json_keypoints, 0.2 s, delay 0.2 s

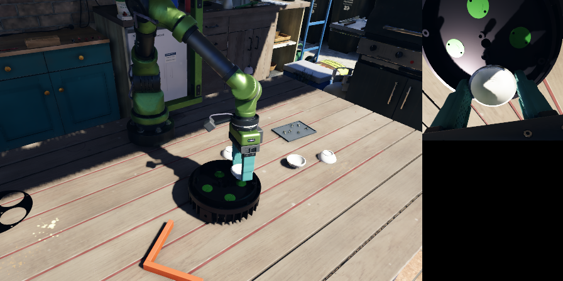R 425 55 95, 12 -5 -99, -92 36 -13, 59. Camera 861 -393 590, -66 51 -55, 59 80 4
{"arm": {"points": [409.9, 61.4, 214.2, 461.3, 41.2, 100.6, 388.3, 69.6, 90.0]}}

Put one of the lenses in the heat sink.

{"arm": {"points": [410.7, 61.1, 204.2, 459.1, 42.0, 90.2, 392.1, 68.2, 80.4]}}
